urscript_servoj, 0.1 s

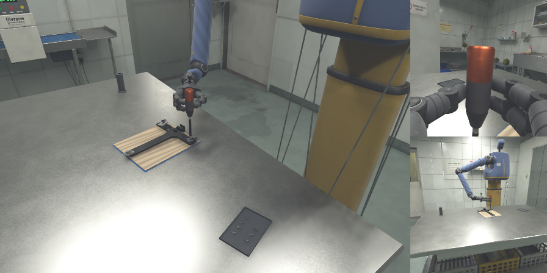R joints 28 70 -96 96 42 41 147, 544 -340 178, 53 85 0, 85 -53 1, 28, tips 0 -27 176, 15 24 178, -15 24 178. Torso joints 945. Base. Camera 1064 524 669, -48 -69 -54, -82 57 0
servoj([0.4854, 1.2175, -1.6699, 1.6833, 0.7391, 0.7087, 2.5637])
rq_move(208)
set_thumb([0.000, -0.027, 0.176])
set_index([0.015, 0.024, 0.178])
set_middle([-0.015, 0.024, 0.178])
set_torso([0.945])
set_base([0.000, 0.000, 0.0000])

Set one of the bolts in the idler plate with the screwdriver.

servoj([0.4831, 1.2159, -1.6696, 1.6811, 0.7402, 0.7090, 2.5633])
rq_move(233)
set_thumb([0.000, -0.005, 0.168])
set_index([0.015, 0.008, 0.173])
set_middle([-0.015, 0.009, 0.173])
